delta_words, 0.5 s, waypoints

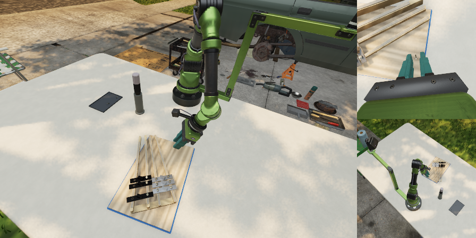R 39 532 407, -45 89 2, 0 -2 100, 21. Camera 562, 6 69 72, 100 -8 0

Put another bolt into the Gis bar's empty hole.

R right 4 up 3 cw 1 tipleft 36
